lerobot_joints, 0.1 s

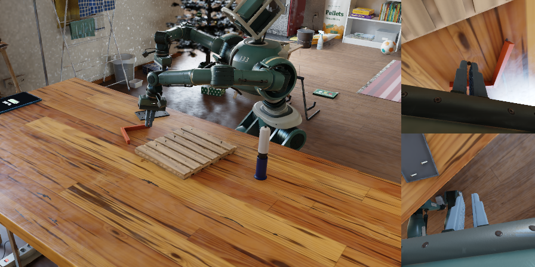R joints 111 68 -100 118 -79 96 -135, 384 -299 891, 0 -1 -100, 7 -100 1, 14. L joints 105 17 -112 78 -79 68 -39, 560 57 828, 18 -7 -98, 98 -11 18, 6. Torso joints 248. Base. Camera 965 1601 1592, -34 -82 -45, -93 38 2
{"right_j1.pos": 111.2, "right_j2.pos": 68.5, "right_j3.pos": -99.8, "right_j4.pos": 117.8, "right_j5.pos": -78.8, "right_j6.pos": 95.9, "right_j7.pos": -134.7, "right_grip.pos": 13, "left_j1.pos": 105.2, "left_j2.pos": 17.3, "left_j3.pos": -111.8, "left_j4.pos": 78.4, "left_j5.pos": -78.9, "left_j6.pos": 67.7, "left_j7.pos": -39.0, "left_grip.pos": 5, "t1.pos": 248.2, "forward.pos": 0.0, "left.pos": 0.0, "turn_left.pos": 0.0}

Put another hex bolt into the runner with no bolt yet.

{"right_j1.pos": 110.8, "right_j2.pos": 68.6, "right_j3.pos": -100.1, "right_j4.pos": 117.9, "right_j5.pos": -79.2, "right_j6.pos": 95.5, "right_j7.pos": -134.7, "right_grip.pos": 13, "left_j1.pos": 107.4, "left_j2.pos": 15.4, "left_j3.pos": -117.3, "left_j4.pos": 74.3, "left_j5.pos": -81.8, "left_j6.pos": 74.0, "left_j7.pos": -44.5, "left_grip.pos": 0, "t1.pos": 251.6, "forward.pos": 0.2, "left.pos": 0.0, "turn_left.pos": 0.0}
